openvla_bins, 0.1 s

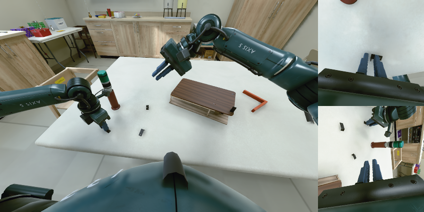R -8 -120 413, -71 45 55, -70 -55 -45, 9. L -252 95 485, 1 71 71, 84 39 -39, 16. Base. Head 6 45. Camera 428, 0 -71 -71

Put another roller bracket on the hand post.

128 128 128 128 128 128 22 128 128 128 128 128 128 26 128 128 128 128 128
